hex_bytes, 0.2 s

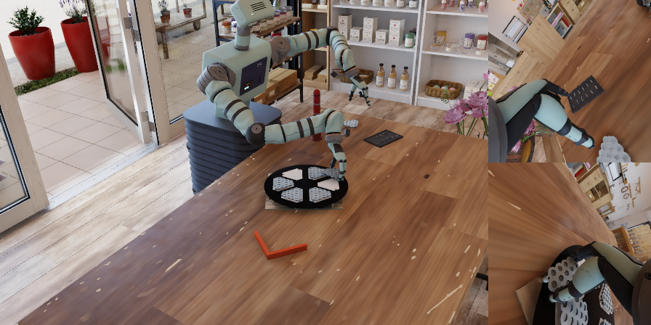R 282 967 1636, -20 98 -3, 27 3 -96, 71, tips 13 -1 105, 18 84 106, 3 81 105. L 453 861 2071, 0 100 0, -69 0 73, 61, tips 13 11 103, 13 -89 104, 5 -36 62. Base. Camera 1007, -3 48 88, 100 7 0

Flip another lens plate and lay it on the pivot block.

7FE80E7CF8008008002778008008008008008008008008008017FC8028008008003F7800800800800800800800800800800800800
